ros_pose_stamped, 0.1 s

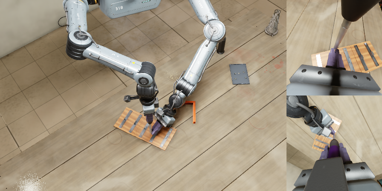R 551 -79 249, 0 0 -100, 98 -17 0, 33. L 545 -64 77, 25 -68 -69, -94 -34 0, 2. Base. Camera 1356 -250 1563, -57 11 -81, 28 96 -7
right_pose: {position: {x: 0.5513, y: -0.0790, z: 0.2492}, orientation: {x: -0.766, y: -0.643, z: -0.001, w: 0.001}}
right_gripper: {position: 0.0334}
left_pose: {position: {x: 0.5454, y: -0.0637, z: 0.0772}, orientation: {x: 0.753, y: -0.527, z: 0.322, w: 0.227}}
left_gripper: {position: 0.0019}
base: {forward: 0.0000, left: 0.0000, turn_left: 0.000}

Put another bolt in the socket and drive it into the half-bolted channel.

right_pose: {position: {x: 0.5513, y: -0.0790, z: 0.2500}, orientation: {x: -0.755, y: -0.656, z: -0.001, w: 0.002}}
right_gripper: {position: 0.0000}
left_pose: {position: {x: 0.5456, y: -0.0637, z: 0.0776}, orientation: {x: 0.753, y: -0.527, z: 0.323, w: 0.227}}
left_gripper: {position: 0.0000}
base: {forward: -0.0001, left: 0.0002, turn_left: 0.000}
